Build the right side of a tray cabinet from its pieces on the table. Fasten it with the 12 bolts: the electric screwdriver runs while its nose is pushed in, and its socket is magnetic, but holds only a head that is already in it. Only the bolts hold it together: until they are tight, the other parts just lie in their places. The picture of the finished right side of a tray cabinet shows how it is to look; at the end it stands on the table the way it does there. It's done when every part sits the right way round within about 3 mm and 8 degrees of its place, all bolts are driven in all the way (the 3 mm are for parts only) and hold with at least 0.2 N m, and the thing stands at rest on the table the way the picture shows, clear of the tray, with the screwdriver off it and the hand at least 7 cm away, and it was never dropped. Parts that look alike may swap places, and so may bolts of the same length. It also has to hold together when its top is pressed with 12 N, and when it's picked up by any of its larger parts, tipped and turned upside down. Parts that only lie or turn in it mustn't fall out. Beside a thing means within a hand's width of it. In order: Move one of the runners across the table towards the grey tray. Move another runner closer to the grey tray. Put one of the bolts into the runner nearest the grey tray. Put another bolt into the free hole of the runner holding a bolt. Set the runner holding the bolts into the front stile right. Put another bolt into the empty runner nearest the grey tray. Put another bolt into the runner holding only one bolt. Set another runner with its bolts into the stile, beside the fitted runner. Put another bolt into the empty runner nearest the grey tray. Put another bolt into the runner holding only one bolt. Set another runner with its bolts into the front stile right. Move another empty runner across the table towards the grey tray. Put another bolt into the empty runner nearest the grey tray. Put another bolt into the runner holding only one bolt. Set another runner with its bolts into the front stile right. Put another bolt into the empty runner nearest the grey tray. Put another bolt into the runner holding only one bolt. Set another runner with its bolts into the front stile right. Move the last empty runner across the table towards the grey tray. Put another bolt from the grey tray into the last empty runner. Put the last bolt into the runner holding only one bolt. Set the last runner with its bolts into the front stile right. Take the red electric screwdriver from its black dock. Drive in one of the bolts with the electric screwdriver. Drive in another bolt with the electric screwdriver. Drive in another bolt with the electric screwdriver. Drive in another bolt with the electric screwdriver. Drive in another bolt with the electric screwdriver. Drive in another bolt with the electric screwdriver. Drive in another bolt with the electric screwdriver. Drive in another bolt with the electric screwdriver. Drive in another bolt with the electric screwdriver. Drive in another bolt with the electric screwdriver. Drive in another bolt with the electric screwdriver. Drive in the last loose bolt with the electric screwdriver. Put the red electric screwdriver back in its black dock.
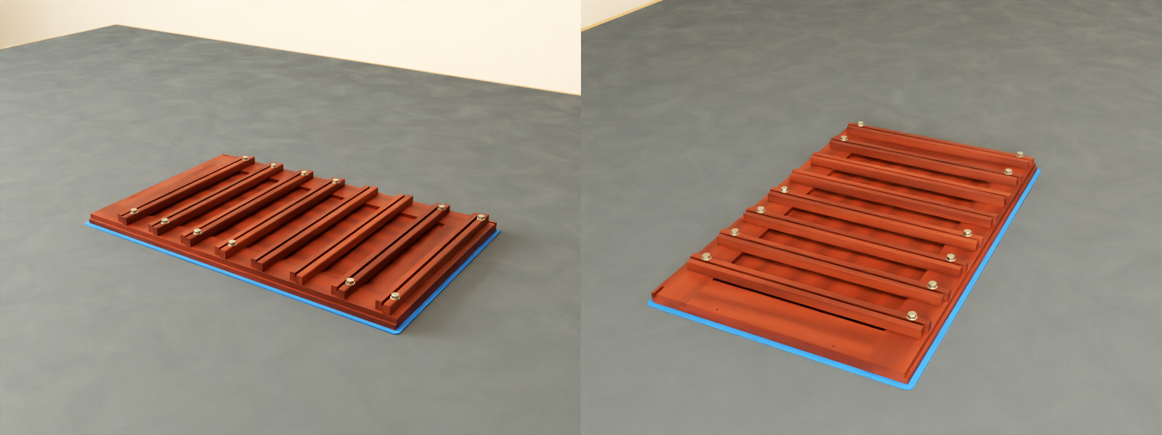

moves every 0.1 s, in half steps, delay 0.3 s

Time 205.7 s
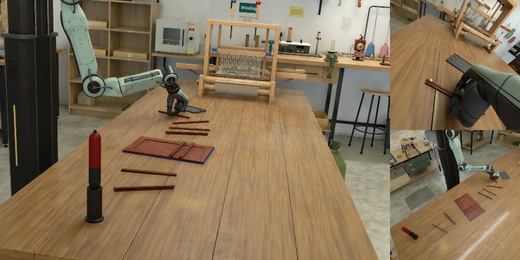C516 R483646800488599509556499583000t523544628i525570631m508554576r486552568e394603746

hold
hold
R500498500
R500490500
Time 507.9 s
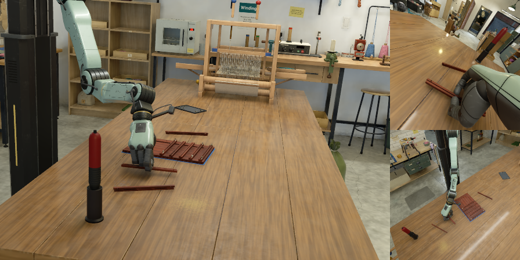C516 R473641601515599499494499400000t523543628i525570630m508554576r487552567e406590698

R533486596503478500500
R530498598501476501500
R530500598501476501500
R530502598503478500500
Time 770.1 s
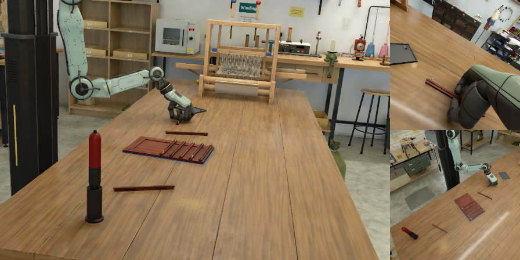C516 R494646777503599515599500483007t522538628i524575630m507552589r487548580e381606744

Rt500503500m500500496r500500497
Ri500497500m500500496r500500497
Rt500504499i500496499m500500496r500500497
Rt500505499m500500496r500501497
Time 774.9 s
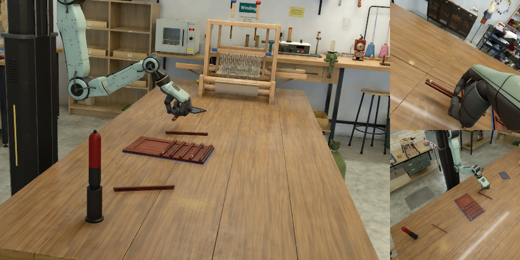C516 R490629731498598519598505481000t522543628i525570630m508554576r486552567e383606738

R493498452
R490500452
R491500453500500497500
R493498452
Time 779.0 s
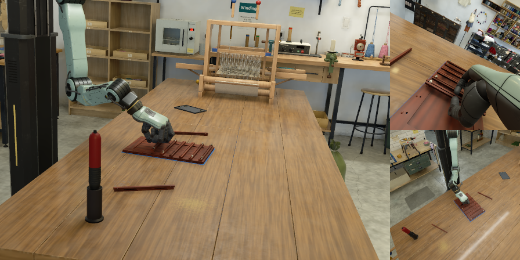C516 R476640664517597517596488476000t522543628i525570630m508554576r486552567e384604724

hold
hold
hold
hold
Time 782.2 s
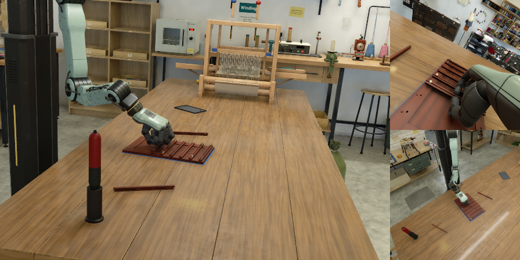C516 R476642665516597515596488475000t522543628i525570630m508554576r486552567e383604725

Rt501507497
hold
hold
hold
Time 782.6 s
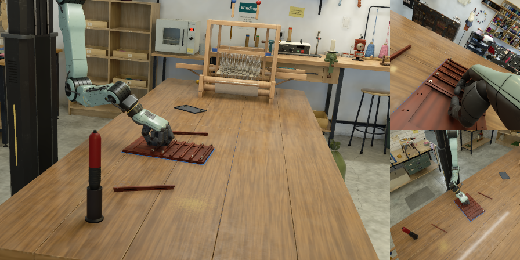C516 R476643665516597515596488475000t523544628i525569630m508554576r486552567e383605725

Rt500506497
hold
hold
hold
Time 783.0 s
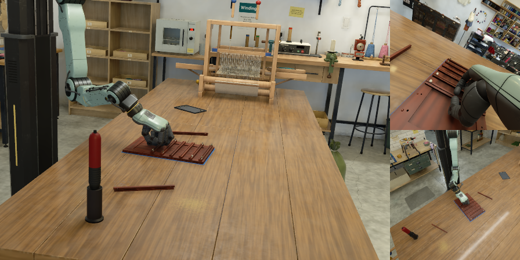C516 R476643665516597515596488475000t523544628i525568630m508554576r486552567e383605725

hold
hold
hold
hold
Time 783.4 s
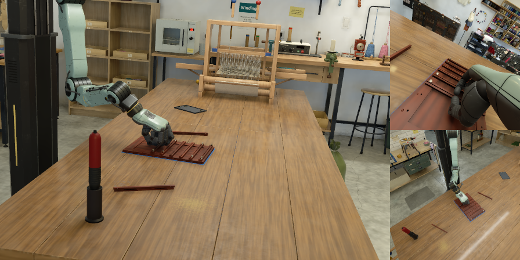C516 R476643665516597515596488475000t523545628i525568630m508554576r486552567e383605725

Rt500502499i500498499
Rt500499500i500501500
hold
hold
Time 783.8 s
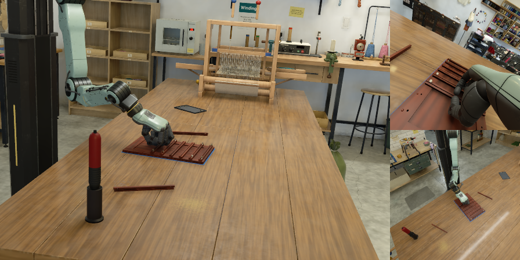C516 R476643665516597515596488475000t523545628i525568630m508554576r486552567e383605725

Rt500498500i500502500
Rt500498500
Rt500498500i500502500m500499502r500499502
Rt500498500m500499507r500498506
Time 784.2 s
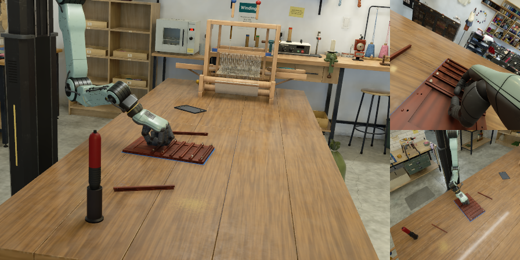C516 R476643665516597515596488475000t523544628i525569630m508554576r486552567e383605725

Ri499501501r501497508
Ri499501501m500500507r501498508
Rm500500507r501499506
Rr500500504
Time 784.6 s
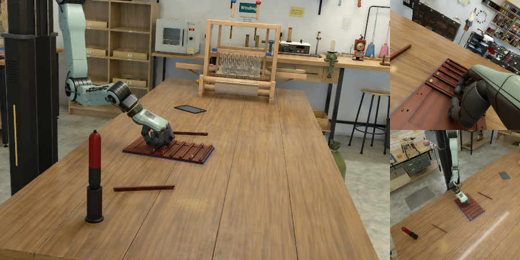C516 R476643665516597515596488475002t523541628i525571630m508553581r486549572e383605725

Rm499499504
Rt500500501
Rm500500502r500500501
Rm500500501
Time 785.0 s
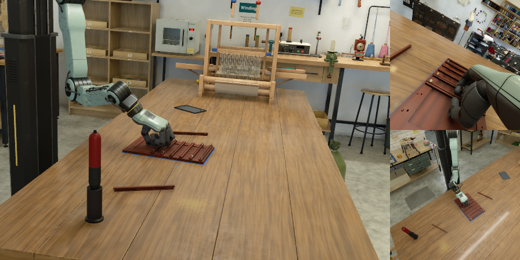C516 R476643665516597515596488475003t523541628i524572631m508553588r487548578e383605725

hold
hold
hold
hold
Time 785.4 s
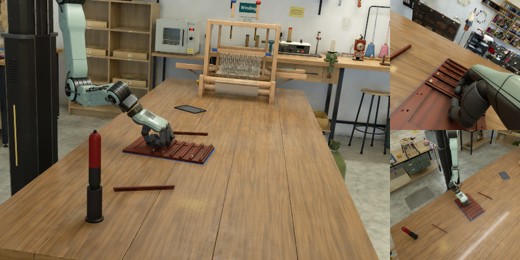C516 R476643665516597515596488475002t523541629i524572631m508552589r487548580e383605725

hold
hold
hold
hold
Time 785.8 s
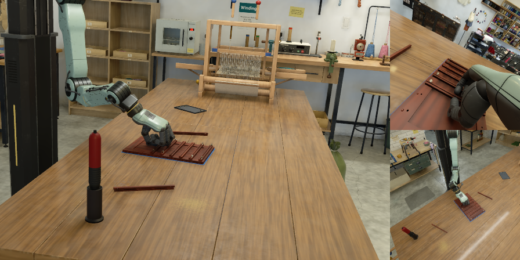C516 R476643665516597515596488475002t523541629i524572631m508552590r487548580e383605725

hold
hold
hold
hold
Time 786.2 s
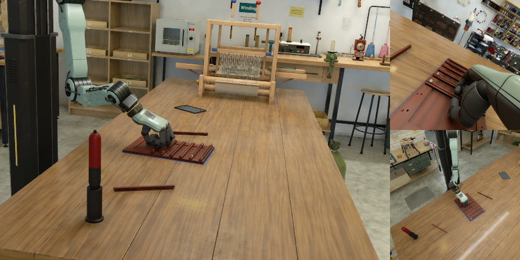C516 R476643665516597515596488475002t523541629i524572631m508552590r487548580e383605725

hold
hold
hold
hold
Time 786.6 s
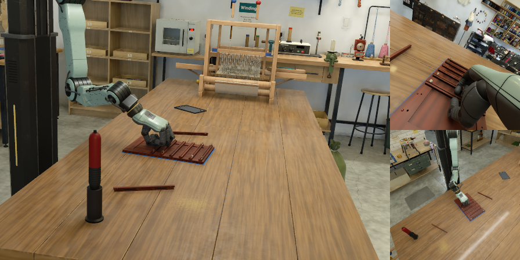C516 R476643665516597515596488475002t523541629i524572631m508552590r487548580e383605725

hold
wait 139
R501490501
R501476504t500499500i500501500
R507474513504504507500t500498500i500502500
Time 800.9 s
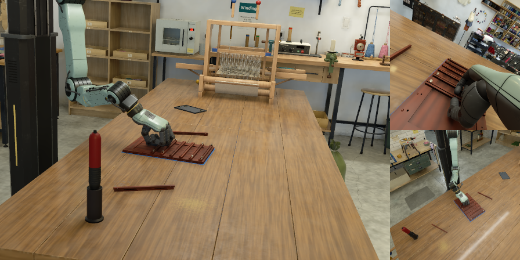C516 R476643665516597515596488475002t523541629i524572631m508552590r487548580e383605725

R515480524508508514500t500499500i500501500
R522486537512512522500t500497500i500503500
R526488544514514526500t500499500i500501500
R527492546512518527500t500496500i499504500
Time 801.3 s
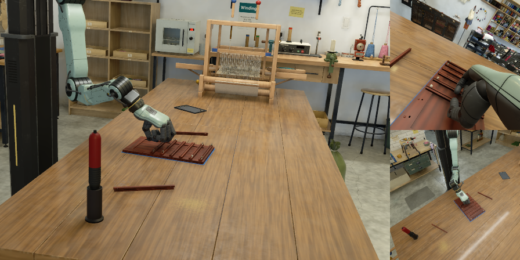C516 R477639667513598517596492473004t522539629i524573631m508552590r487548580e384604725

R526494547511520526500t500499500i499500500
R526494550508522526500t500496500i499503500
R524494549504524524500t500499500i500501500
R524494546499528523500t500496500i500505500
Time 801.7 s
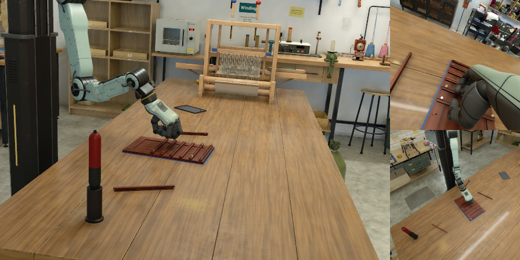C516 R482637677497597525591513461008t522537629i524576631m508552590r487548580e390603724

R523494547497528520500t500499500i500501500
R523494547493528515500t500496500i499504500
R521498549491530514500t500499500i500501500
R521498549490530512500t500496500i499504500
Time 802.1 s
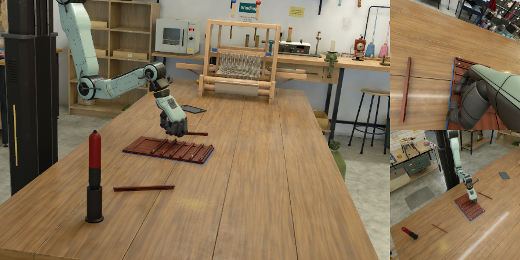C516 R487636687485595529578529444012t522534629i523579631m508552590r487548580e397602725

R523498547488530511500t500495500i499504500
R522500546487530507500
R519502546486530502500
R517500544483530500500
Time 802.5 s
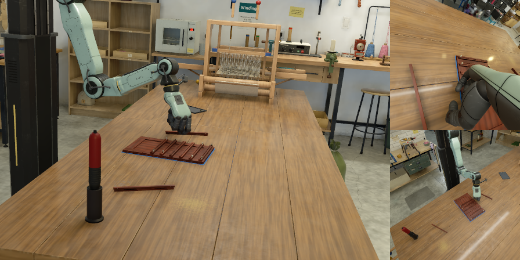C516 R492635699482595525557531424018t522530629i523583631m508552590r487548580e404600730

R517496544483530497500
R516492543485530495500
R516490543483528494500
R517488541482528492500
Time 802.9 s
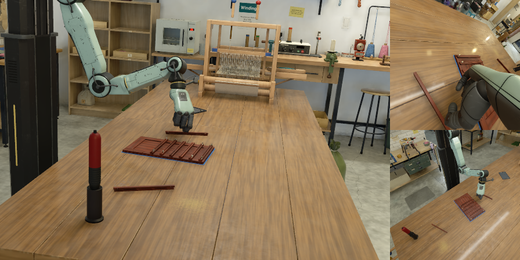C516 R496635709487598517537521409022t522527629i522585631m508552590r487548580e407600736

R513490540482526490500
R510498534485522490500
R509510527489518491500
R507520516494510494500
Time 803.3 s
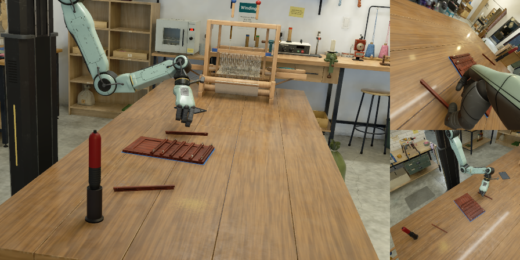C516 R499633716495600507519508402022t522527629i522585631m508552590r487548580e410599740

R503528506499504499500
R500522500
hold
hold
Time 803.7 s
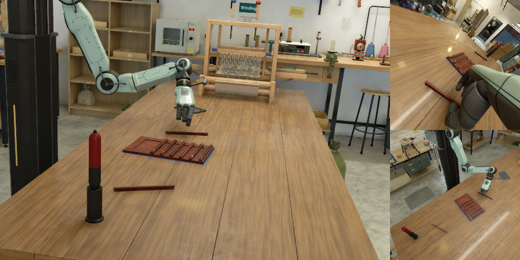C516 R501636721501600500508500400022t522527629i522585631m508552590r487548580e411598744

hold
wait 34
R499510499
R500520497
R500524497
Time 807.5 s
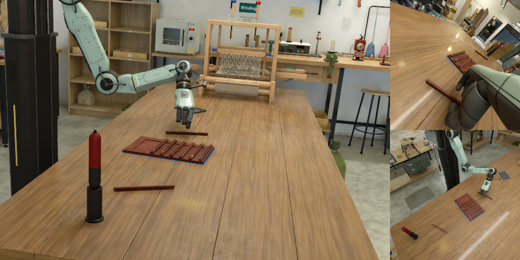C516 R501637721501600500508500400022t522527629i522585631m508552590r487548580e410598744

R500522497
R500516503
R498510510
R498504513
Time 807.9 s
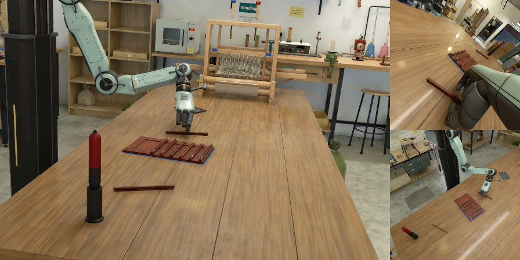C516 R501641720501600500508500400022t522527629i522585631m508552590r487548580e410599744

R498502516
R498500516
R498500516
R500496511
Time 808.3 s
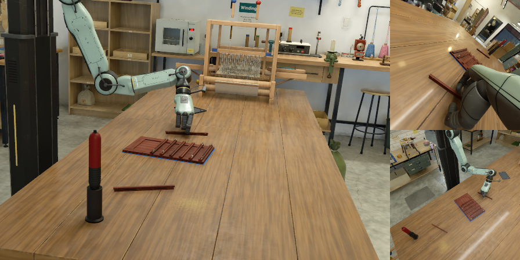C516 R501644722501600500508500400022t522527629i522585631m508552590r487548580e409599744

R500490503t500501500i500498500
R502486493t500504500i501496500
R502488484t500503499i500497499m500500499r500500499
R500492480t501505498i501496498m500500497r500500497
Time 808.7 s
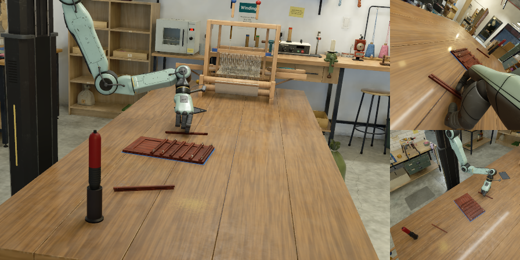C516 R500643725501600500508500400022t522527629i522585631m508552590r487548580e409599745

R500496480t501506498i501494497m500500496r500500496
R502498487i501495498m500500496
Rt500504499i500496499m500500496r500500497
Rt500503500i500497500m500500496r500500497
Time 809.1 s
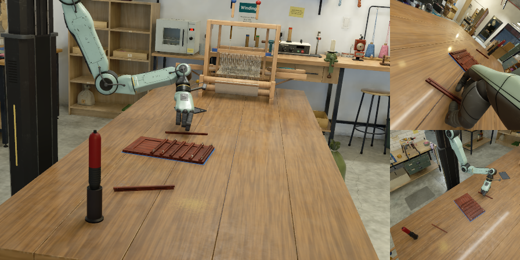C516 R501641722501600500508500400016t522531628i523581630m508552588r487548579e409599744

Rt499503500i500497500m500500496r500500497
Rt500503500i501497500m500500496r500501497
Rt500504500i500497500m500500496r500501497
Rt499498502i499503503m500500507r500500505
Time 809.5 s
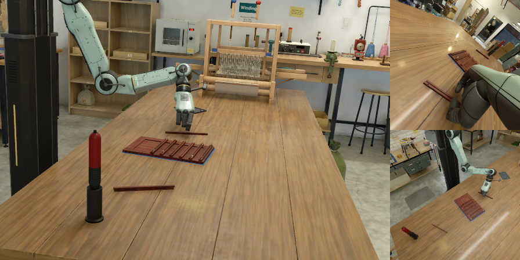C516 R501641721501600500508500400008t523537627i524575628m508552583r487548574e410599744

Rt499497502m500500507r500499507
Rm500500508
Ri500501500r500500504
Rt500499500m500500503
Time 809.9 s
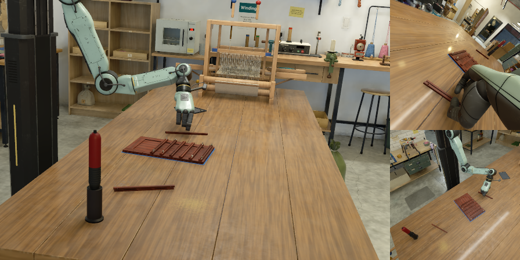C516 R501641721501600500508500400004t522539628i524574630m508552583r487549574e410599744

hold
hold
hold
hold
hold
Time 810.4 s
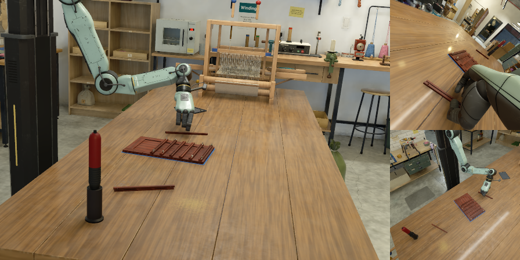C516 R501641721501600500508500400009t522536629i524576631m508552589r487548580e410599744

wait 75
R498494504500496500500
R498486510501492501500i500499500
R501482530506480506500t500501500
R502486554511466512500t500503499i500497499m500500497r500500497
R501490568512454516500m500500496r500500496
R501494576512448516500
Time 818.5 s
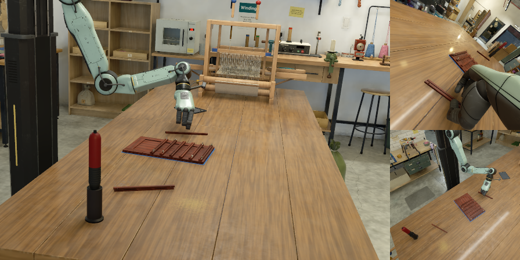C516 R501638724499600502516502401008t522536629i524576631m508552589r487548580e409599744

R501496582514446514500m500500496r500500496
R499496583514444514500m500500496
R499496581514444512500t500501500i500499500r500501497
R499496583512444510500m500501498r500501498
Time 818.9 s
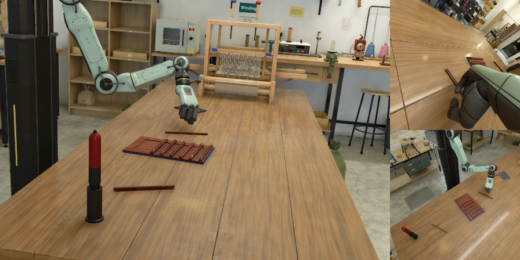C516 R500637741485599508550514415004t522539628i524574630m508552585r487548575e409599747

R497496583512444510500t500501500i500498500r500501498
R497494583513444507500m500501499
R495496585511444506500t500502500
R494498586511444506500i500499500
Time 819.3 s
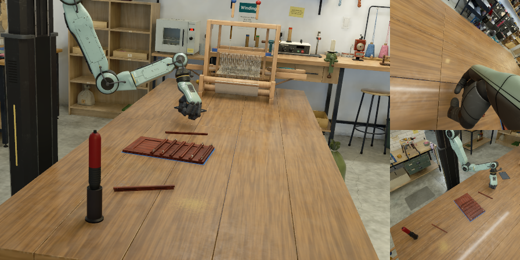C516 R499636757474596507576525441004t522540628i524573630m508553581r487549572e409599749

R492500588511444503500i500499500
R492498588511444500500t500501500
R491500589511444500500t500502500i500498500
R491502589513442499500
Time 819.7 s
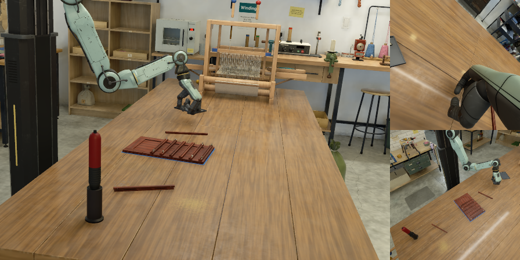C516 R498635776467595501593532480002t522542628i524571630m508553581r487550571e410598752

R489502587513444496500
R488502586513444493500t500502500i500498500
R487504587513444493500m500500499
R487504587513444490500
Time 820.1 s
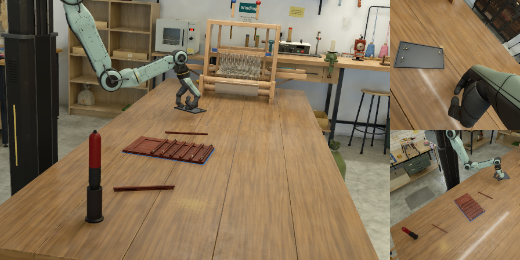C516 R495635795469595494592532524000t522543628i524570630m508553581r487550571e410597756

R485504589514444489500t500502499i500498499
R485502589513446488500
R485502589514446486500
R484504590516446485500i500499500
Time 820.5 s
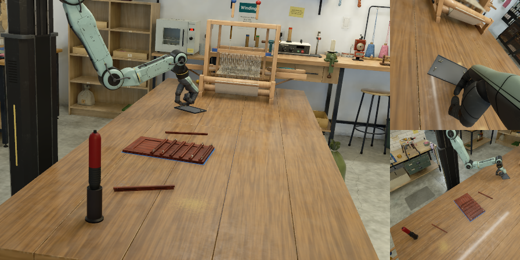C516 R492636817480597490571521567000t522545628i525568630m508553580r487550571e411596761

R484510579516452485500
R484514568516460485500
R489522544510474490500t500501500i500499500
R497528520504490496500
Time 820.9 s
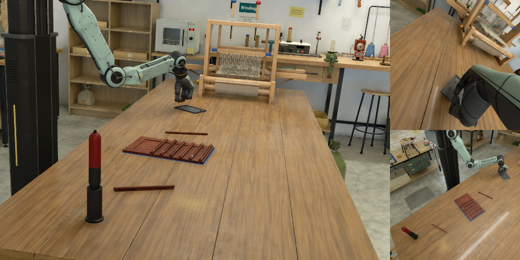C516 R489637836494600494540508591000t522546627i525567629m508553580r487550571e412594766

R501522504
Ri500499500
R500502497
hold
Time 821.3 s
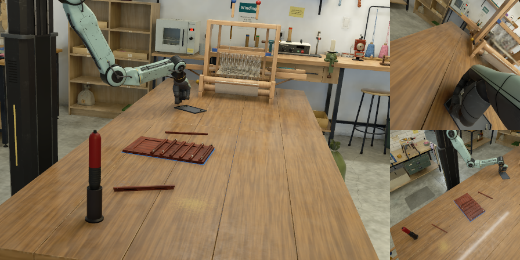C516 R488642843499600498529502596000t522547627i525566630m508553580r487550571e412594767

Rt500501501i500499500
hold
Rt500501500
R500500500t500502500i500498500
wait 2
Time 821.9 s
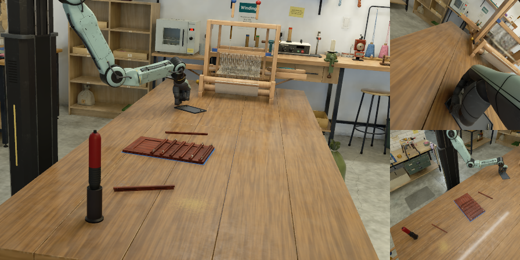C516 R488642842499600499529502596000t522548628i525565630m508553580r487550571e412594766

Rt500502499i500498499
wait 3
R500502500
R501508501
R501510501
hold
R500502500
hold
